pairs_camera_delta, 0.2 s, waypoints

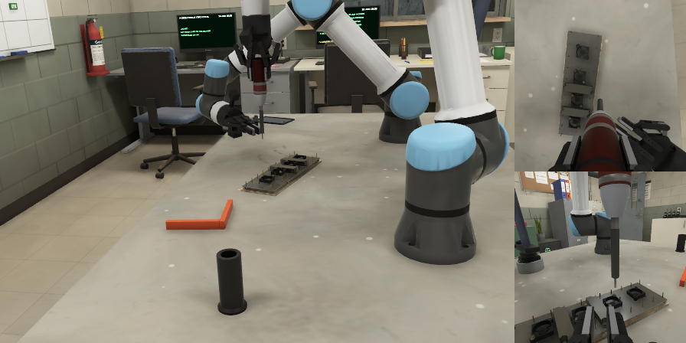R -15 -125 1528, 56 36 -74, -83 25 -50, 12. L 5 -271 1394, 6 95 31, -93 -6 35, 36. Camera 463, -5 -95 -31

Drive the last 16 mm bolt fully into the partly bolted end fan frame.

R: position x=+18 y=-36 z=+76 rotation rx=+15.5 ry=+2.3 rz=-1.9 | L: position x=+11 y=+52 z=-68 rotation rx=-0.2 ry=-0.3 rz=+0.2 grip=-9
